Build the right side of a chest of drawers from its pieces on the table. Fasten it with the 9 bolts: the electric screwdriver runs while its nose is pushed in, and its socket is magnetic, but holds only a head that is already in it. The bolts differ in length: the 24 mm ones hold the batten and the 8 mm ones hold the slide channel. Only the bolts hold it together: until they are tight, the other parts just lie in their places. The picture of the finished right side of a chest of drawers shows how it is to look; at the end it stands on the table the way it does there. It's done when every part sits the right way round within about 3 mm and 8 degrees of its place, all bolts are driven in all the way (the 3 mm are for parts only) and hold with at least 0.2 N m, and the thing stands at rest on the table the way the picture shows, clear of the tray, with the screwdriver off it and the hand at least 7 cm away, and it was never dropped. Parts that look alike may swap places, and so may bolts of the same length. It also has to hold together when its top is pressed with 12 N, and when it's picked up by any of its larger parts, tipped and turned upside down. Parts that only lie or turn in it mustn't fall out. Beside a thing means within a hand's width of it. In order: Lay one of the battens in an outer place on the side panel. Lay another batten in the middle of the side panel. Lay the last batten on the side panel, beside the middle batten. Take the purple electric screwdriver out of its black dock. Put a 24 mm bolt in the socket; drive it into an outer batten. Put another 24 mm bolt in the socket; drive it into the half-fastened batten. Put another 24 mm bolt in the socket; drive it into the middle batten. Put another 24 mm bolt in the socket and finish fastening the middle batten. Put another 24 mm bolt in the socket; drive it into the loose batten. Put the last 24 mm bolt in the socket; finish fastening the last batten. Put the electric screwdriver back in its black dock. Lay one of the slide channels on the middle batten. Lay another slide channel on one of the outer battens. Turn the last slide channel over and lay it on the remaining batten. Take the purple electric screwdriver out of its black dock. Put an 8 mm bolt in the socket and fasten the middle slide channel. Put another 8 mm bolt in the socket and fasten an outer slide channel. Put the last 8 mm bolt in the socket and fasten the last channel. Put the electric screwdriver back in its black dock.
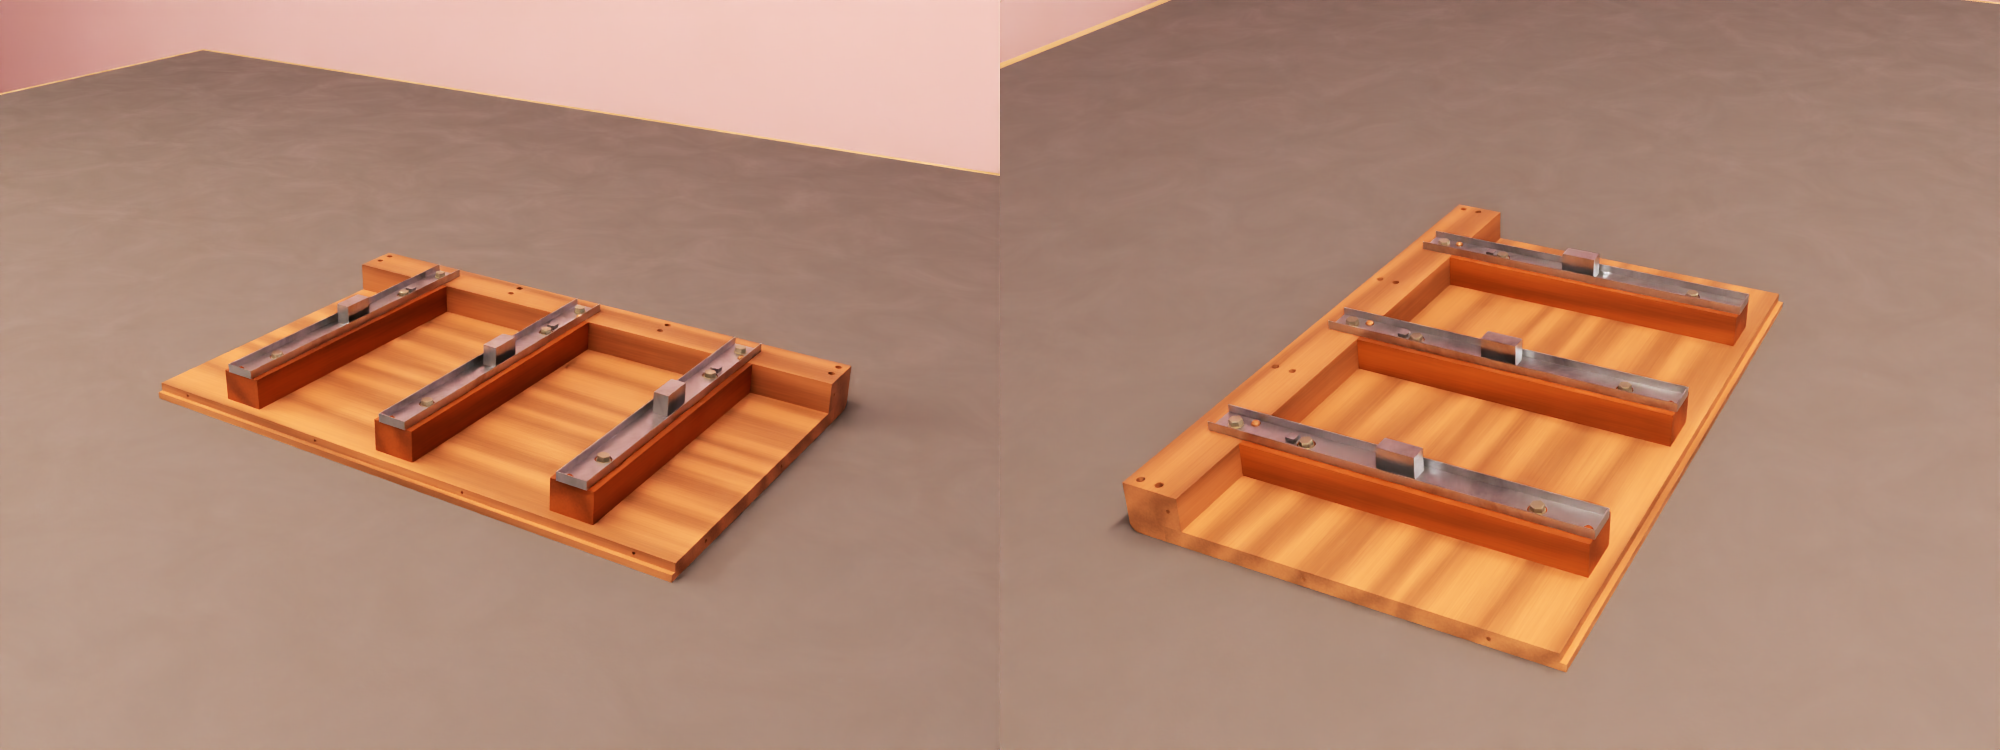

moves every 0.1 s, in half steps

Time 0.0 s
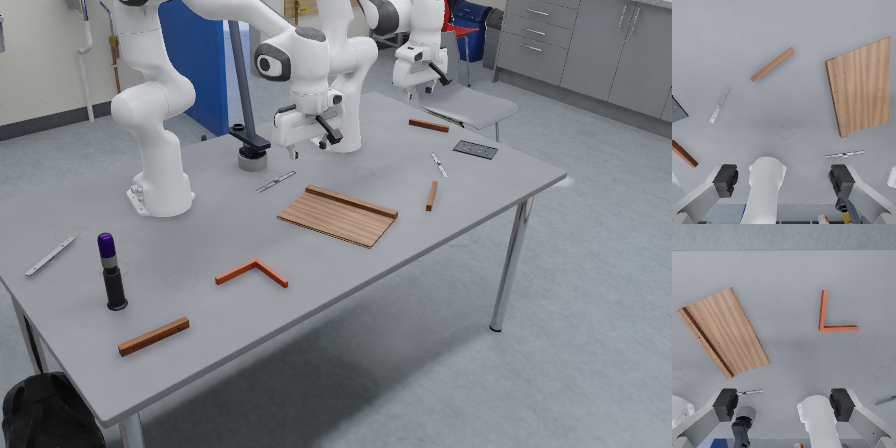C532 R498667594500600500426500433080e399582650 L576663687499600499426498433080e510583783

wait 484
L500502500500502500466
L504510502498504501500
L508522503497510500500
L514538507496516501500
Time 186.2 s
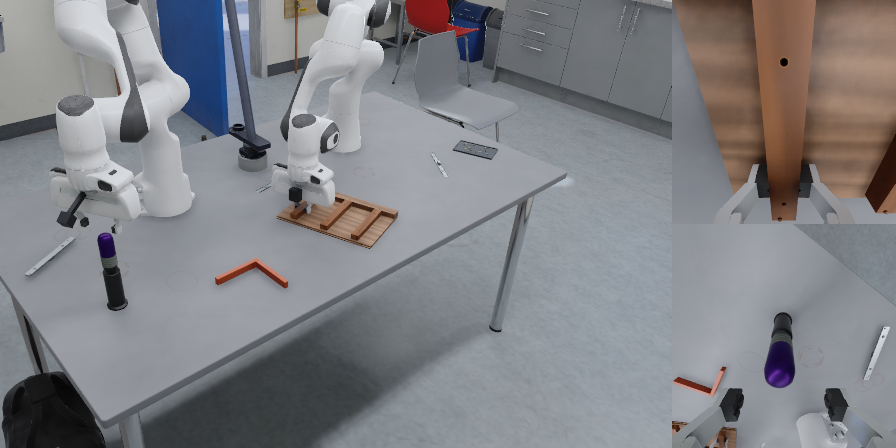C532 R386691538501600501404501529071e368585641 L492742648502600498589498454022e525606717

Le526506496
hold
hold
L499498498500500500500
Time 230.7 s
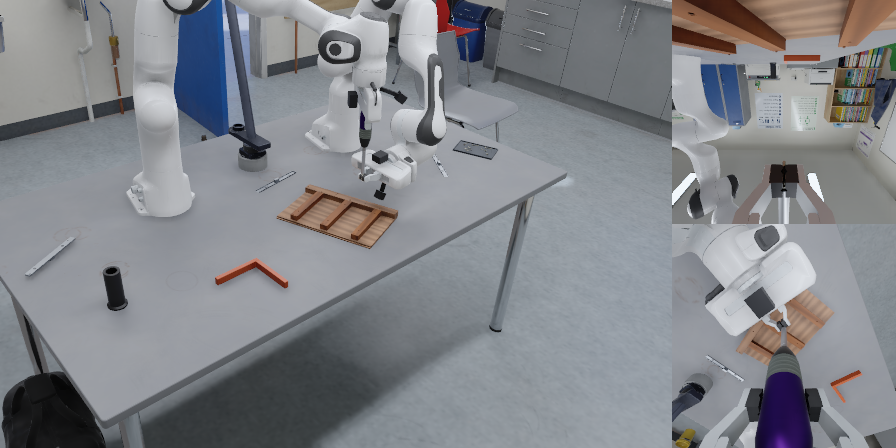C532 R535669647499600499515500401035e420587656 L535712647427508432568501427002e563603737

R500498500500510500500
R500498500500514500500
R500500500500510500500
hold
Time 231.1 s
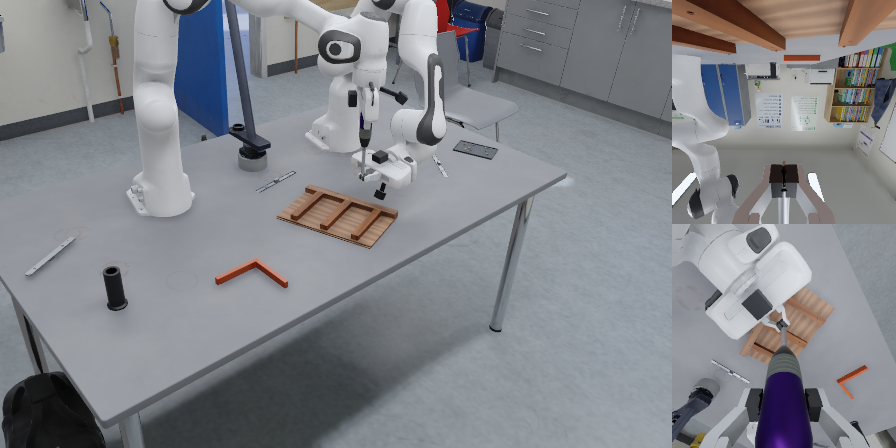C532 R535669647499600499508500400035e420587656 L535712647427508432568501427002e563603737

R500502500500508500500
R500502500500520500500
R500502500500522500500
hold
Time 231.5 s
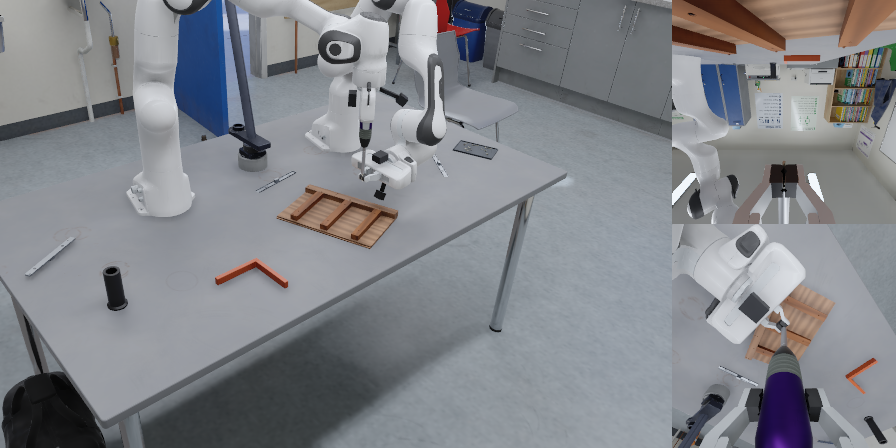C532 R535669647499600500496500400035e420587656 L535712647427508432568501427002e563603737

hold
hold
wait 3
R500500500500502500500
R500498500500506500500
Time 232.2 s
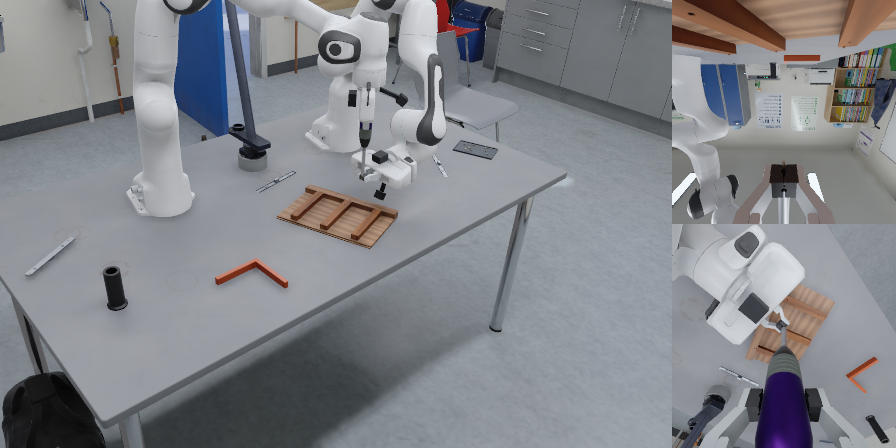C532 R535669647499600500495500400035e420587656 L535712647427508432568501427002e563603737

R500496500500512500500
R500498500500514500500
R500500500500510500500
hold
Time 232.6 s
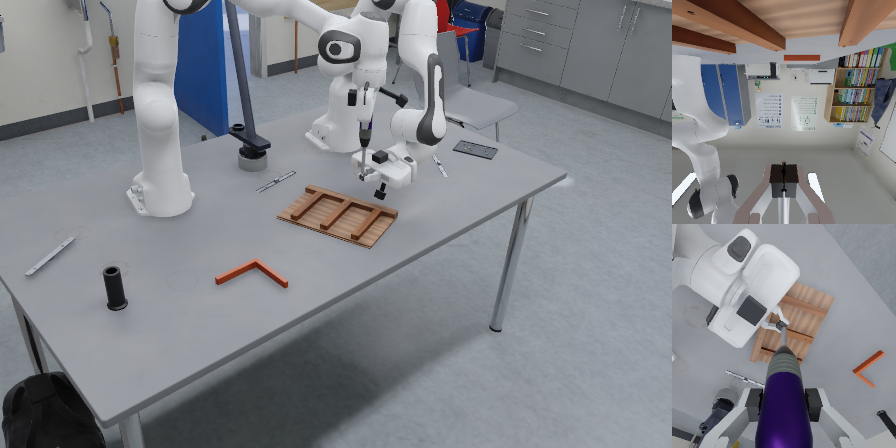C532 R535669648499600500487500401035e420587656 L535712647427508432568501427002e563603737

R500502500500508500500
R500502500500520500500
R500500500500520500500
R500500500500510500500
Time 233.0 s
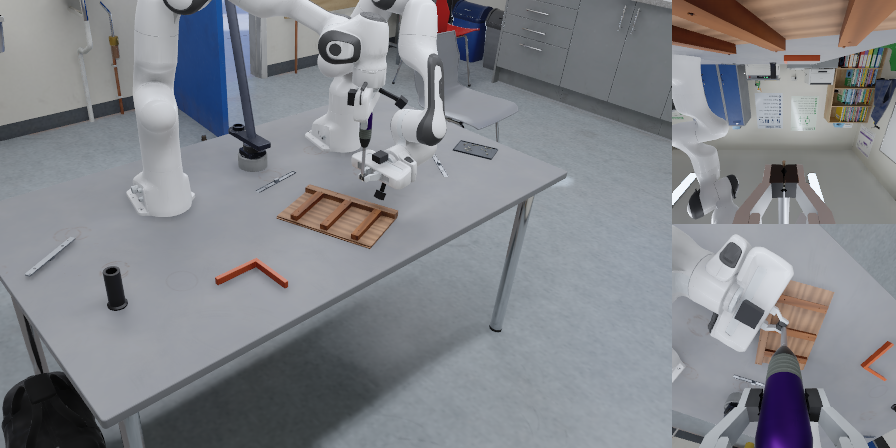C532 R535670648499600500476500403035e420587656 L535712647427508432568501427002e563603737

hold
hold
hold
Re501500492
hold
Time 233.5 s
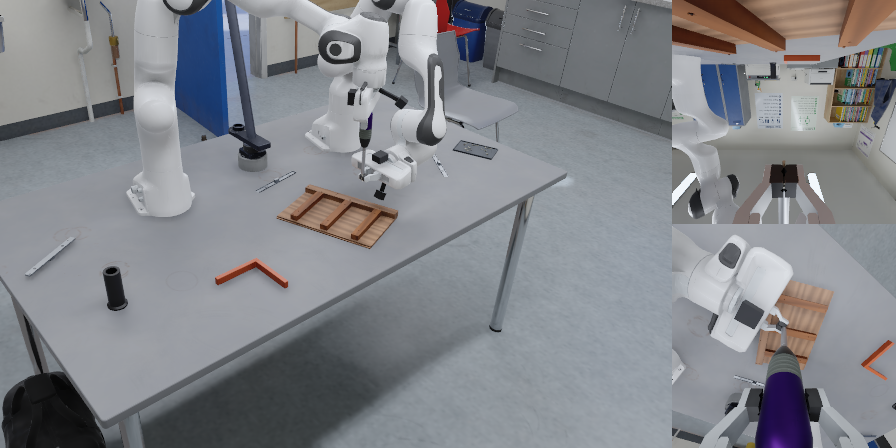C532 R535670648499600500476500403035e420587656 L535712647427508432568501427002e563603737

R500498500500502500500
R500496500500506500500
R500496500500510500500
R500498500500514500500
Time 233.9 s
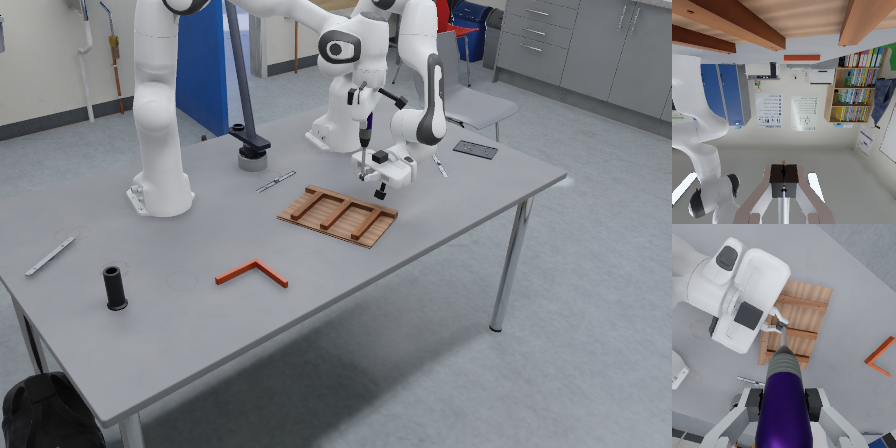C532 R535669648499600500471500404035e420587655 L535712647427508432568501427002e563603737

R500500500500510500500
R500500500500504500500
R500502500500510500500
R500500500500522500500
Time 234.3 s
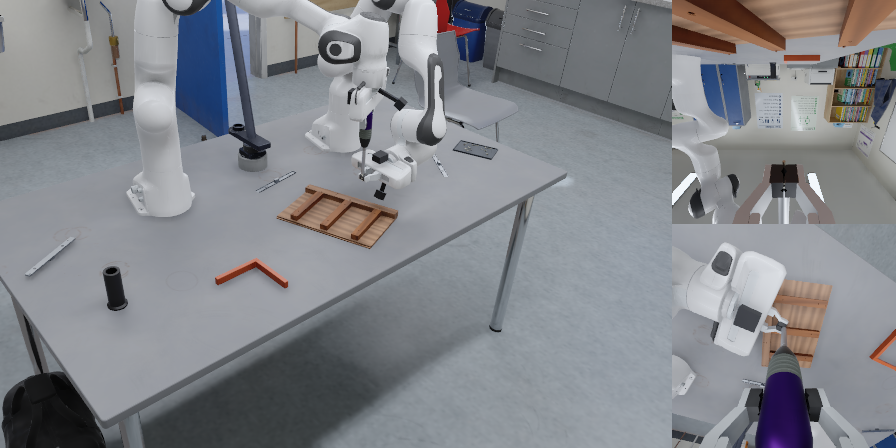C532 R535670648499600500463500407035e420587655 L535712647427508432568501427002e563603737

R500500500500520500500
hold
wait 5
R500498500500502500500
R500496500500506500500
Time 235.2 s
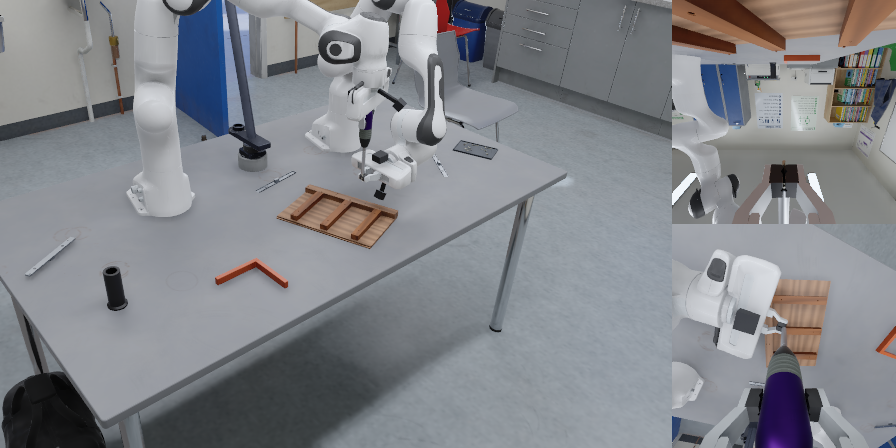C532 R535670648499600500457500410035e420587656 L535712647427508432568501427002e563603737

R500496500500512500500
R500498500500514500500
hold
R500500500500504500500
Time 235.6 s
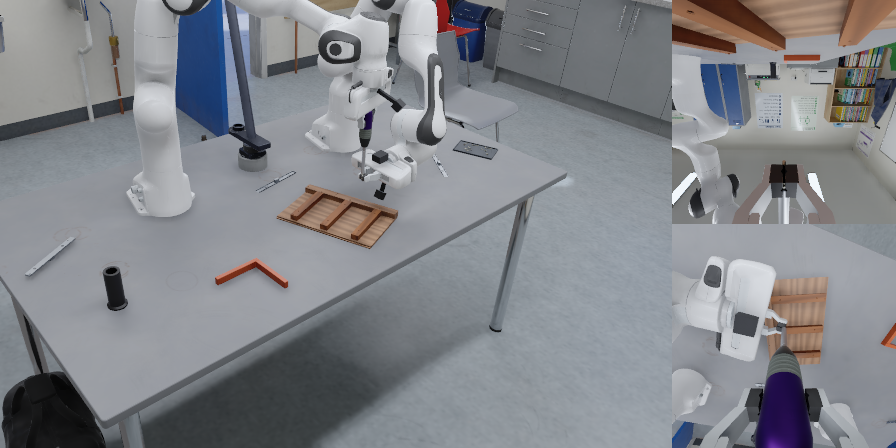C532 R535669648499600500450500414035e420587656 L535712647427508432568501427002e563603737

R500502500500510500500
R500502500500522500500
R500500500500520500500
hold
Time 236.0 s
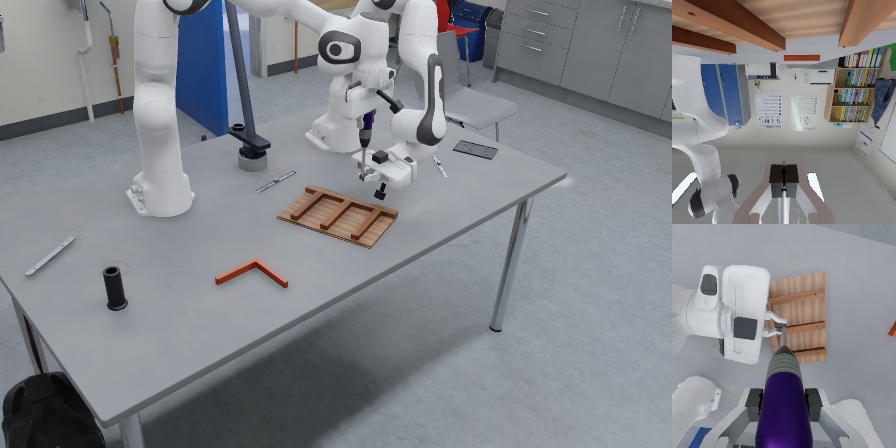C532 R535670648499600501440500420035e420587656 L535712647427508432568501427002e563603737

hold
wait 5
R500500500500498500500
R500500500500490500500
R500500500500478500500
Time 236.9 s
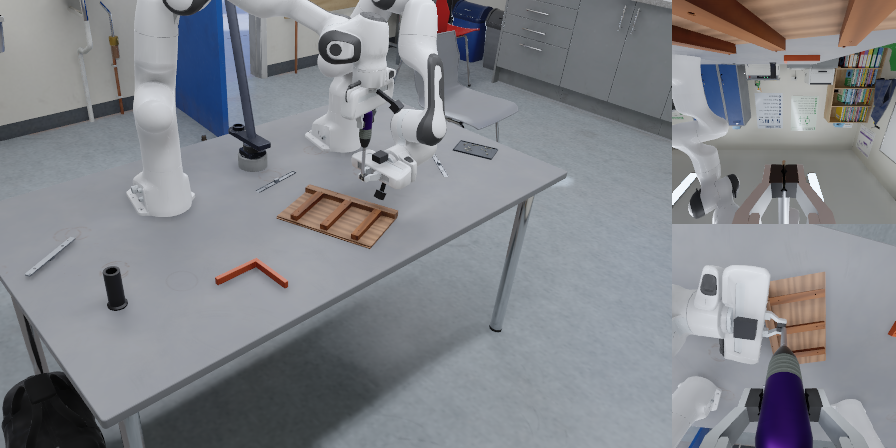C532 R535670648499600500441500419035e420587656 L535712647427508432568501427002e563603737

R500500500500472500500
R500500500500474500500
R500500500500484500500
R500500500500494500500
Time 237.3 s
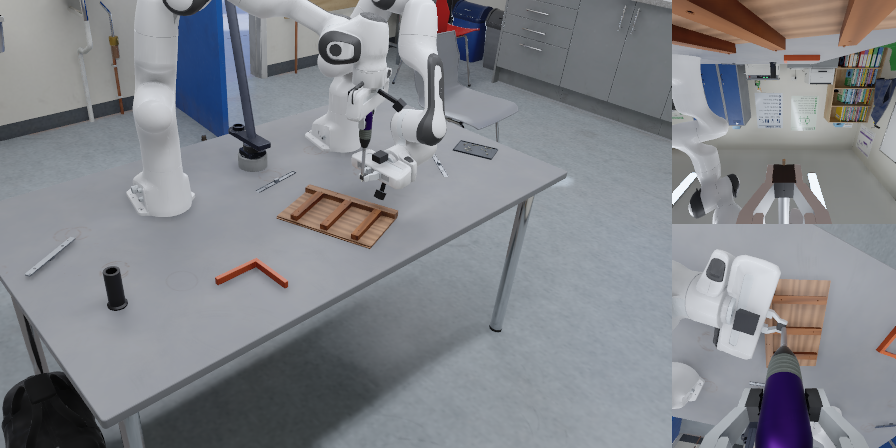C532 R535670648499600500457500410035e420587655 L535712647427508432568501427000e563603737

hold
hold
hold
hold
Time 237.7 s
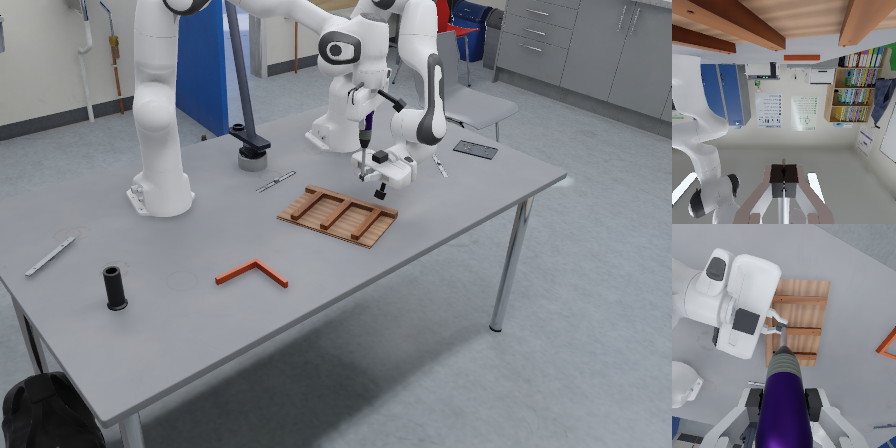C532 R535670648499600500458500409035e420587655 L535712647427508432568501427002e563603737

R500494500
R500490500
R502480499
R506474495
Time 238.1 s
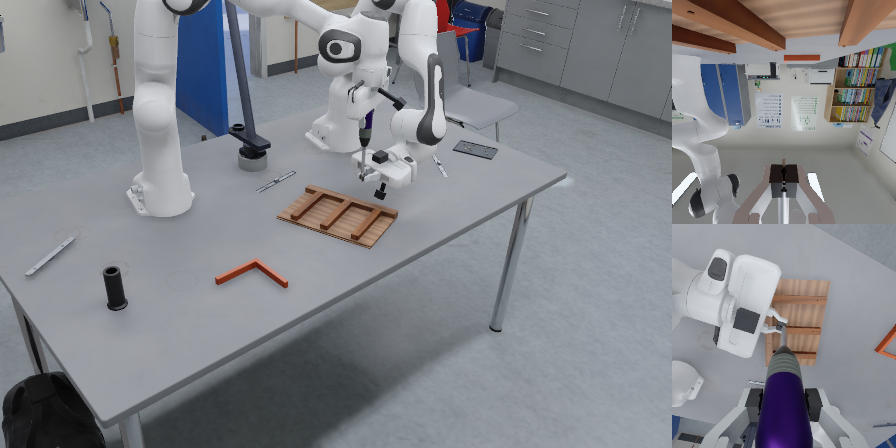C532 R535669648499600500458500409035e420587655 L535712647427508432568501427002e563603737

R509470492
R506474492 L500502500
R505482493
hold
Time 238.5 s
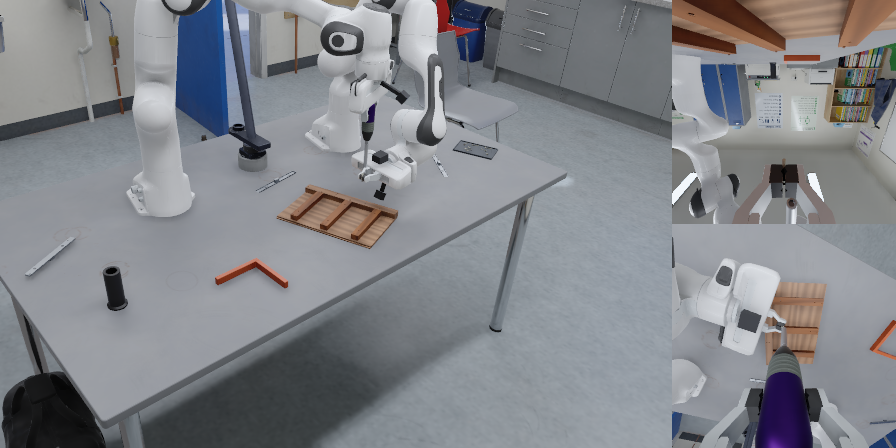C532 R537663646499600500458500409035e420587655 L535713647427508432568501427002e563603737

hold
hold
hold
Re498500491
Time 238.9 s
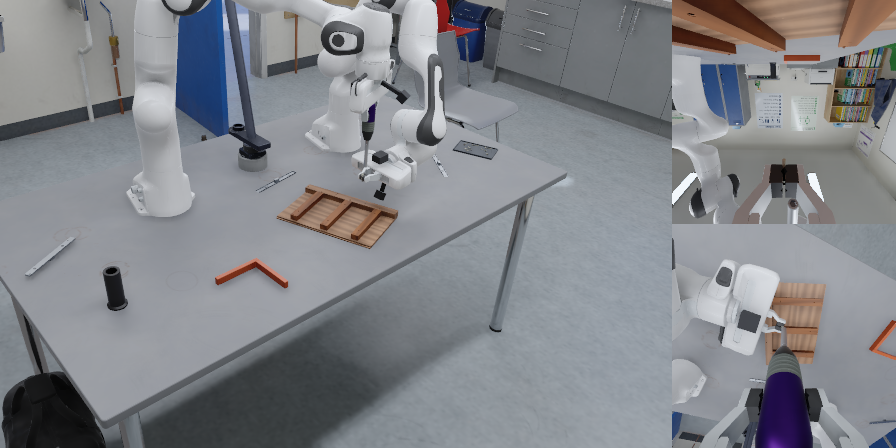C532 R537663646499600500458500409035e420587655 L535713647427508432568501427002e563603737

hold
hold
hold
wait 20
R498500501
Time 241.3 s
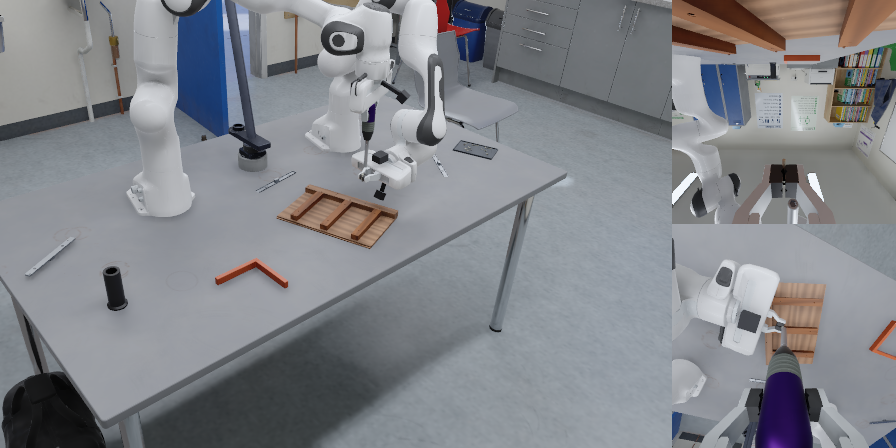C532 R537663646499600500458500409035e420587654 L535713647427508432568501427002e563603737

R497504503
R497510505
R495516507
R495518507
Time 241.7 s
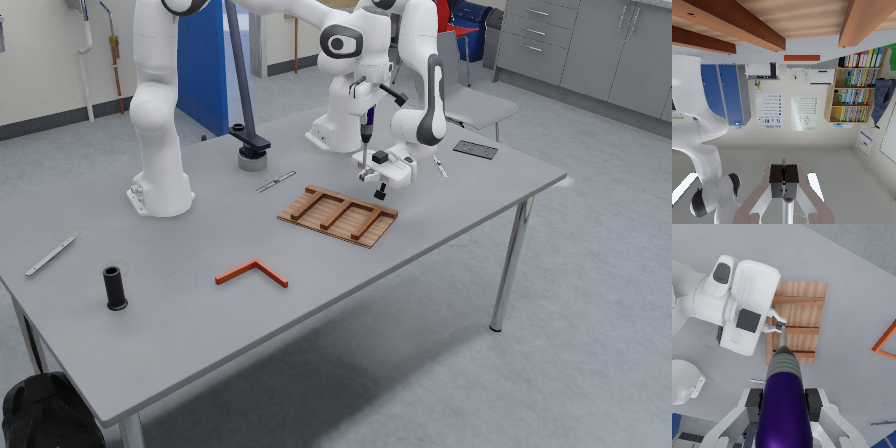C532 R536666647499600500457500409035e420587654 L535713647427508432568501427002e563603737

R495518507
R495516504
R497514503 L500498500
R500508500
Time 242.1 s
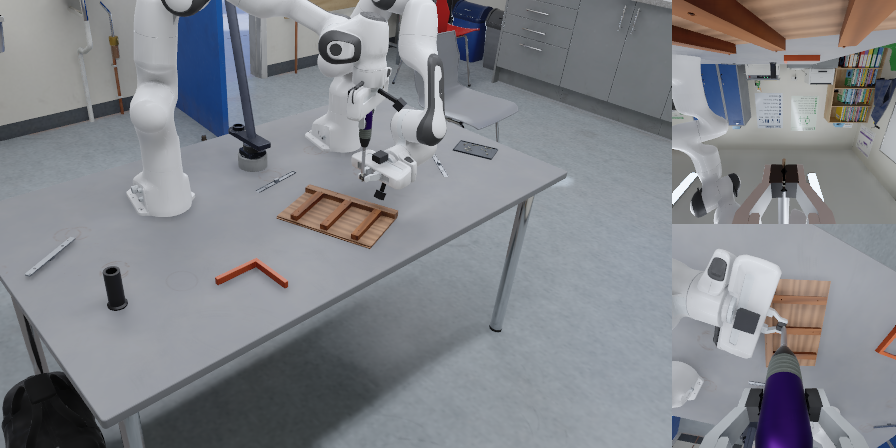C532 R535669648499600500458500409035e420587654 L535712647427508432568501427002e563603737

R500506500
R500504500500494500500
R500502500500484500500
R500500500500480500500
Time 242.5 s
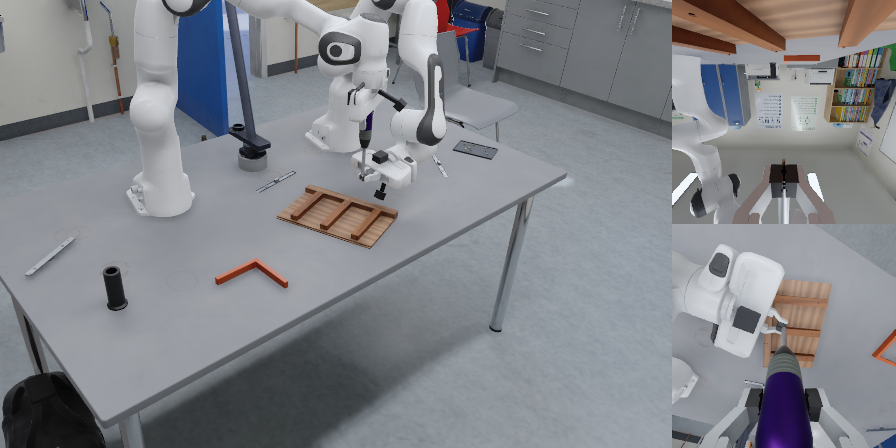C532 R535670648499600500462500407035e420587654 L535713647427508432568501427002e563603737

R500500500500488500500
hold
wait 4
R500500500500498500500
R500498500500494500500
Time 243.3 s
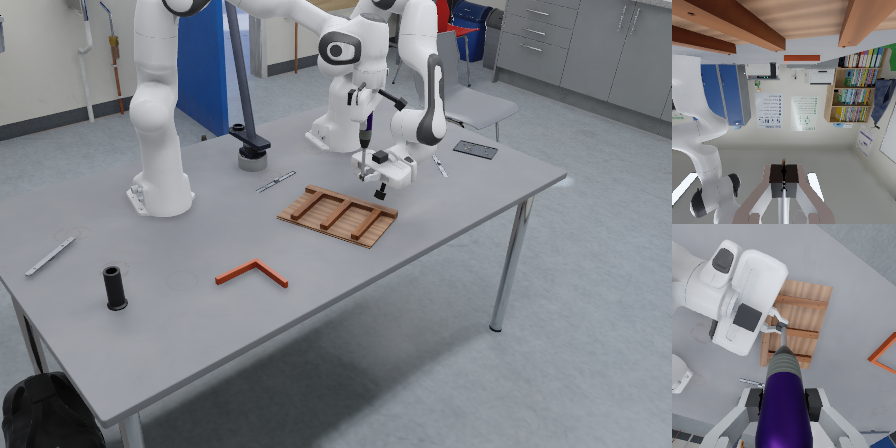C532 R535670648499600500468499405035e420587654 L535712647427508432568501427002e563603737

R500498500500490500500
R500498500500488500500
R500498500500490500500
R500500500
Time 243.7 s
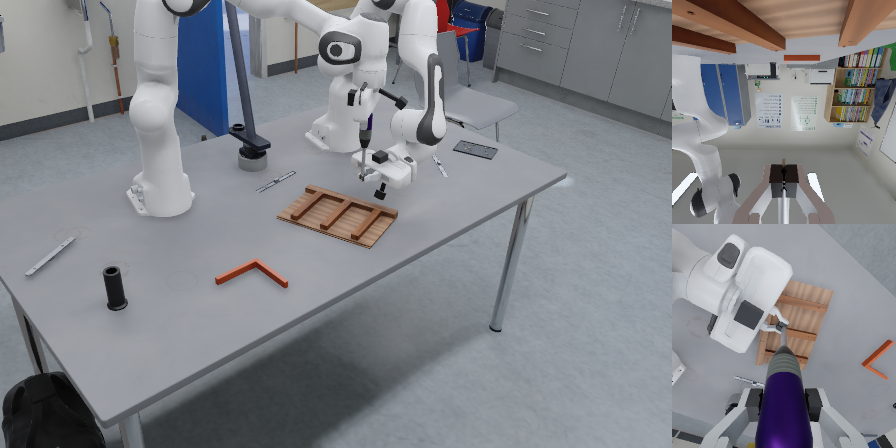C532 R535670648499600500476499403035e420587654 L535712647427508432568501427002e563603737

R499502498502492499500
R499502498502482499500
R500502500500478500500
hold
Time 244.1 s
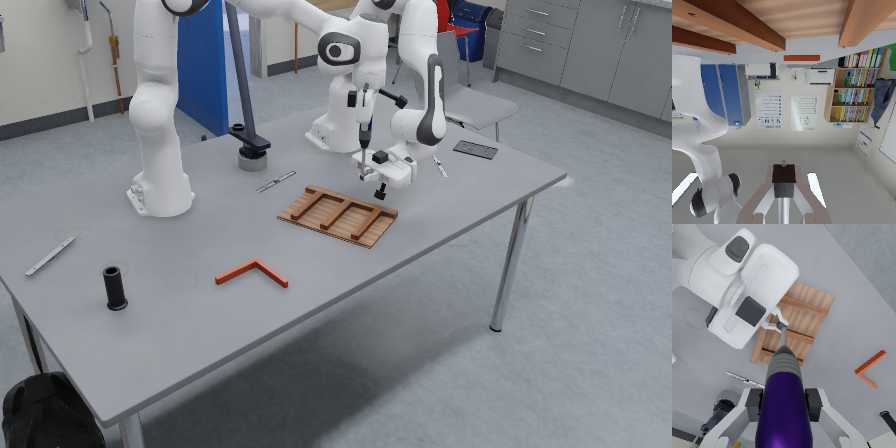C532 R535670648499600500487500401035e420587654 L535713647427508432568501427000e563603737

hold
R500500500
hold
hold
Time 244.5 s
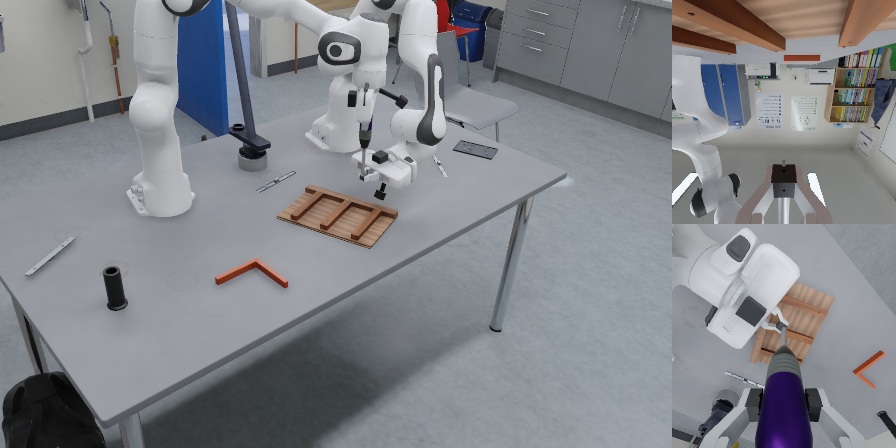C532 R535670648499600500487499401035e420587654 L535712647427508432568501427000e563603737

hold
R500500500500498500500
R500498500500494500500
R500496500500490500500
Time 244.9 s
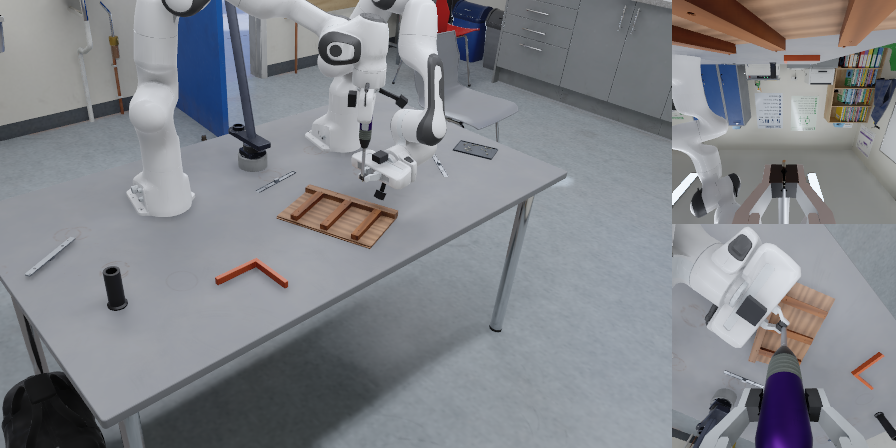C532 R535670648499600499490499401035e420587654 L535712647427508432568501427002e563603737

R500498500500488500500
R500498500500490500500
R500500500500494500500
R500502500500492500500
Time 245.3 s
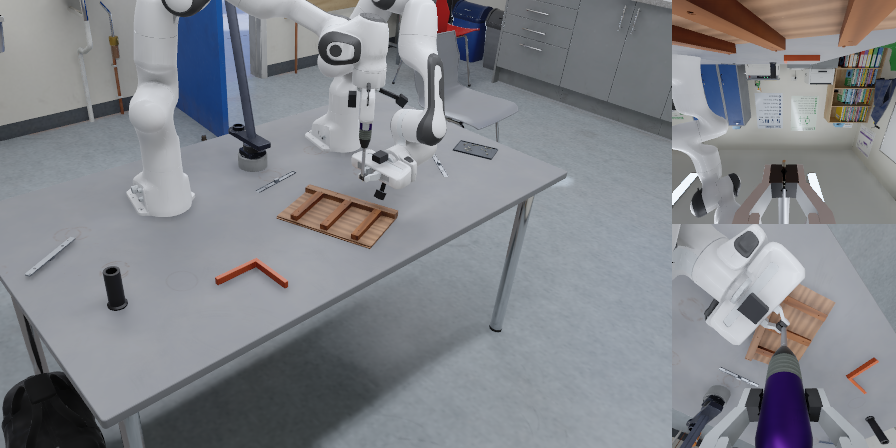C532 R535670647499600500496500400035e420587654 L535712647427508432568501427002e563603737

R500502500500482500500
R500502500500480500500
R500500500500488500500
hold
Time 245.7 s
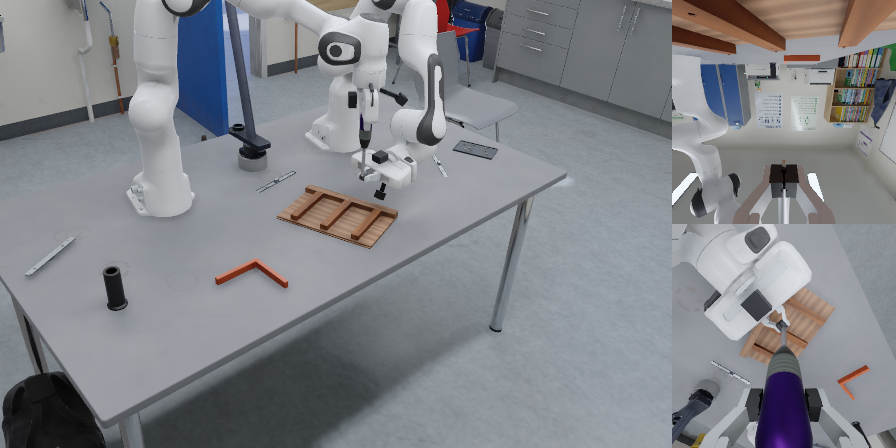C532 R535670647499600499507499400035e420587654 L535712647427508432568501427002e563603737

hold
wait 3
R500500500500498500500
R500498500500494500500
R500498500500490500500
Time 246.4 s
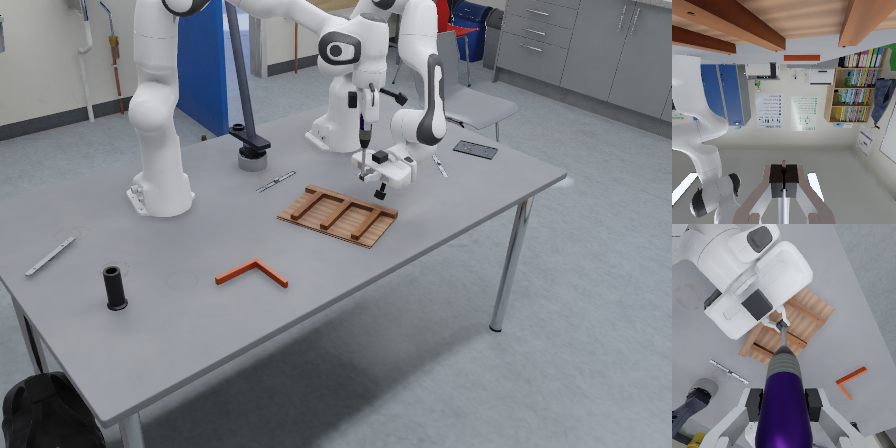C532 R535670647499600499510499400035e420587654 L535712647427508432568501427002e563603737

R500498500500488500500
R500498500500490500500
R500500500
R500502500500492500500
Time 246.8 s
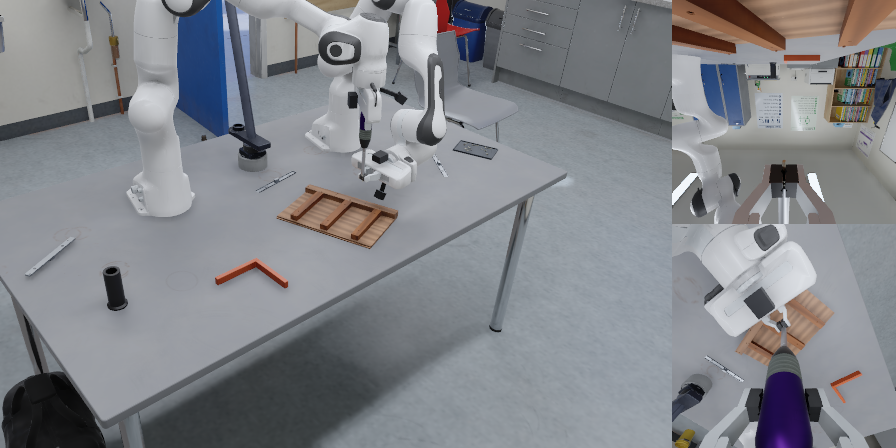C532 R535670647499600499516499401035e420587654 L535712647427508432568501427002e563603737

R500502500500482500500
R499502498500478500500
hold
hold
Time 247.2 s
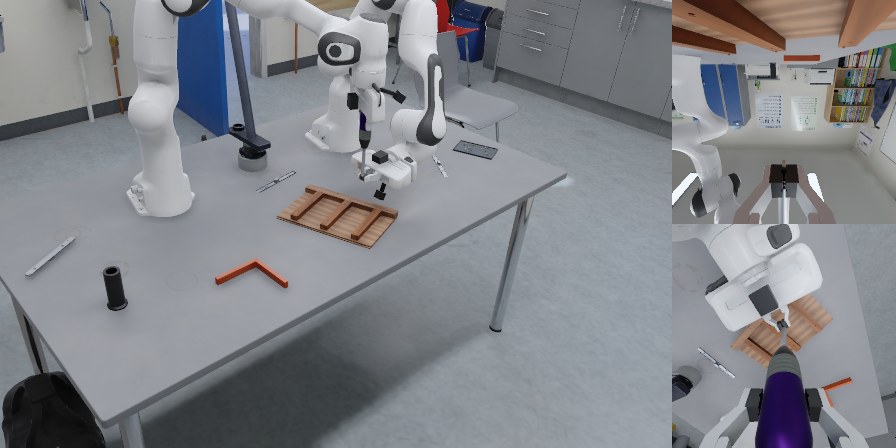C532 R535670647500600499527499404035e420587654 L535713647427509432568501427002e563603737

hold
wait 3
R500500500500498500500
R500498500500494500500
R500496500500490500500
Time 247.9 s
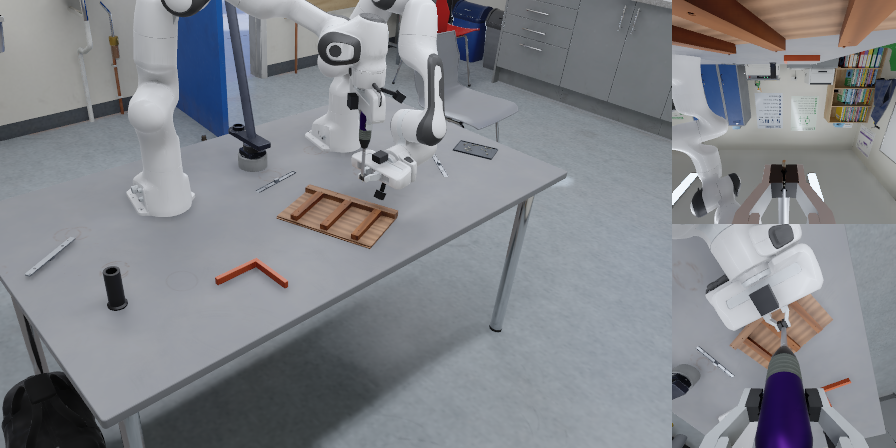C532 R535670647500600499530499404035e420587654 L535712647427508432568501427002e563603737

R500498500500486500500
R500500500500490500500
R501502502
R501502502498492501500
